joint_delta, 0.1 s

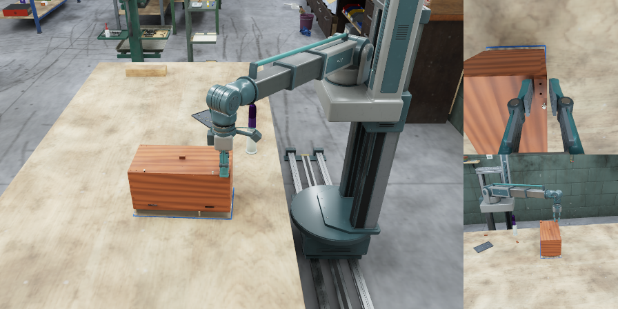R joints -52 96 178 178 0 -97 55, 547 635 187, 0 -1 -100, 5 100 -1, 23. Torso joints 605. Base. Camera 527 1648 899, 0 -84 -55, -100 0 0

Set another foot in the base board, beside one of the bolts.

R499508500500500493501500 B500500500
